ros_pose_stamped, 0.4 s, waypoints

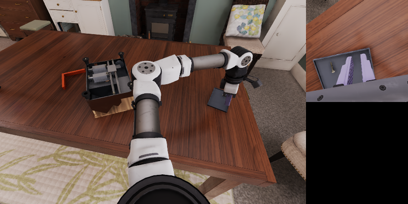R 759 -250 43, -6 -18 -98, -95 32 0, 17. Base. Head 11 48. Camera 247 15 542, 66 13 -74, 19 -98 0
pose: {position: {x: 0.7591, y: -0.2496, z: 0.0431}, orientation: {x: 0.580, y: -0.809, z: 0.055, w: 0.078}}
gripper: {position: 0.0173}
base: {forward: 0.0000, left: 0.0000, turn_left: 0.000}
head: {pan: 0.189, tilt: 0.839}

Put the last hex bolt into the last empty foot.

pose: {position: {x: 0.8134, y: -0.2256, z: 0.0459}, orientation: {x: 0.551, y: -0.771, z: 0.186, w: 0.259}}
gripper: {position: 0.0133}
